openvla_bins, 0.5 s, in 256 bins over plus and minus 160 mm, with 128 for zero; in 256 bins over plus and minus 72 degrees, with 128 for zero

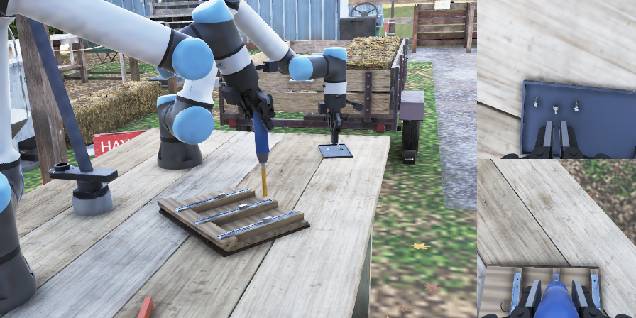R 55 -90 1238, 40 77 49, 57 21 -79, 32. L 329 -79 1813, 4 96 29, 9 29 -95, 6. Camera 524, -5 -95 -30

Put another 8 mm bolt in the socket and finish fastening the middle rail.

128 128 128 128 128 128 0 130 138 131 128 129 128 24
